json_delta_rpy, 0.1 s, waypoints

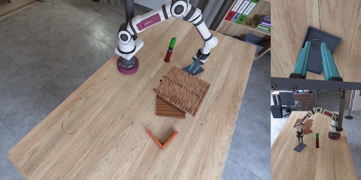R 433 213 43, 0 0 -100, -98 18 0, 24. Camera 410 -489 725, -28 41 -87, 82 57 0

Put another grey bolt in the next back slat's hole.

{"arm": {"position": {"x": 0.3, "y": 0.8, "z": -23.6}, "rotation": {"roll": 0.0, "pitch": 0.1, "yaw": -1.7}}}
